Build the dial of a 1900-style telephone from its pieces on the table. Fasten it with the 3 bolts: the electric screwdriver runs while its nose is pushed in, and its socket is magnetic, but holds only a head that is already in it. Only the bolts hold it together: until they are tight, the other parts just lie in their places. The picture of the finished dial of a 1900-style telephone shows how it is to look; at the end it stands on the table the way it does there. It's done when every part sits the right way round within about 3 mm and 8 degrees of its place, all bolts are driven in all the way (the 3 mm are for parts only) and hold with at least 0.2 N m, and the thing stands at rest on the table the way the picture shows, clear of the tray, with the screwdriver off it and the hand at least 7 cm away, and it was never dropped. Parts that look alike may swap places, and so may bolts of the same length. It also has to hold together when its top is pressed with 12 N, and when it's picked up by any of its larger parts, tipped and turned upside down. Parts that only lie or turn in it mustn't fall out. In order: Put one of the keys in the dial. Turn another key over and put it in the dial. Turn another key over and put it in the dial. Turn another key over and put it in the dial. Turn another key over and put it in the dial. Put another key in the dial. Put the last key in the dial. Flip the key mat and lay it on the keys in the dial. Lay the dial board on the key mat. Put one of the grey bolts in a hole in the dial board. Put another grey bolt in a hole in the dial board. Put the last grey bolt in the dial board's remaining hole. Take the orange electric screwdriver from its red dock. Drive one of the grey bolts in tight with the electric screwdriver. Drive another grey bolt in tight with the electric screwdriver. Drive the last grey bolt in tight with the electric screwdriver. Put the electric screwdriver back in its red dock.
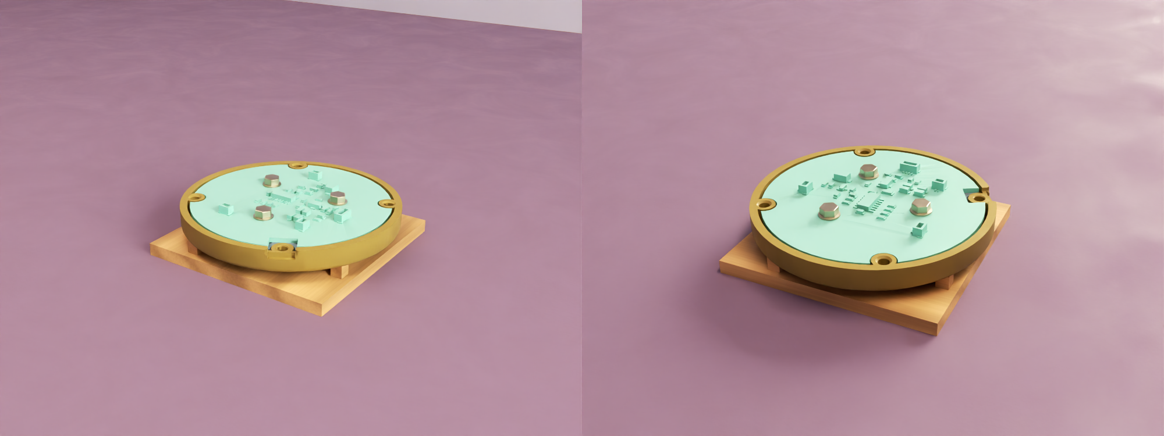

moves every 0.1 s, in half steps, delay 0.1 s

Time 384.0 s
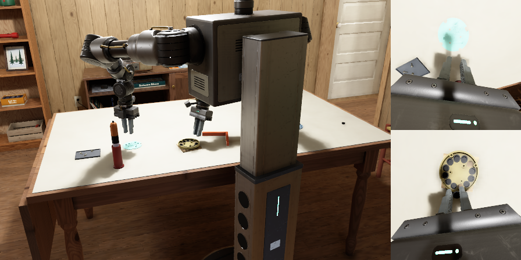C523 R496676643478595477432501573017e567592678 L417667637500600500590500457021e406561589

R496520500
R500512500500500500500
hold
hold
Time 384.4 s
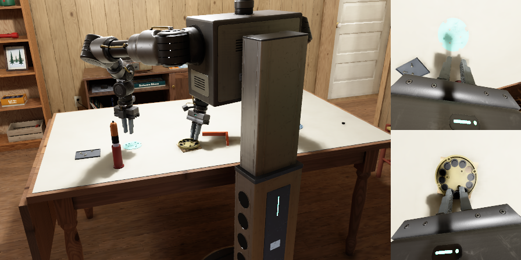C523 R494680643477594477430500571017e565594676 L417667637500600500590500457021e406561589

hold
hold
R502498500
hold
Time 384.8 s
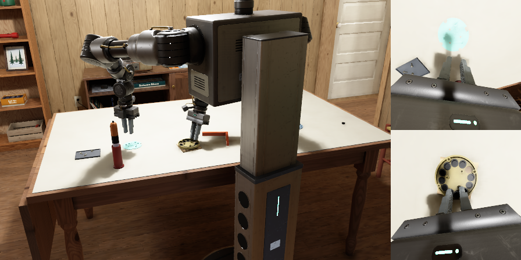C523 R494680643477595477430500571017e565594676 L417667637500600500590500457021e406561589

hold
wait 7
R500504500
R500508498
R500510498
